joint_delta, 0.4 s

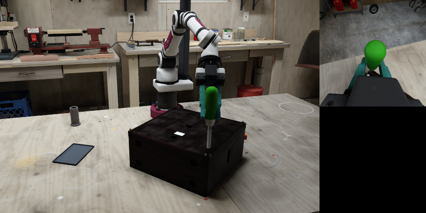R joints 1 43 63 -34 39 24, 664 -69 265, 66 -24 -72, -34 -94 0, 29. Camera 1333 -389 553, -91 24 -34, 26 97 0

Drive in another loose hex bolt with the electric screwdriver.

R502521472471516531471
